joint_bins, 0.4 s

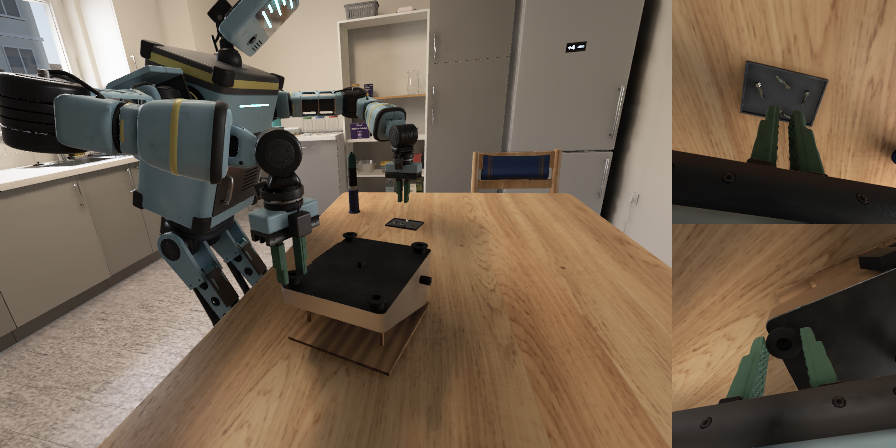R joints 124 78 -116 108 -92 76 55, 419 -450 148, 0 0 -100, 43 90 0, 33. L joints 112 30 -112 82 94 -69 -57, 556 190 99, 0 -1 -100, -95 31 0, 11. Torso joints 447. Base. Camera 652 -931 419, -27 90 -34, 96 27 -7

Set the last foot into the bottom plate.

126 127 127 128 127 125 129 66 128 128 128 128 128 128 128 26 128 128 128 128
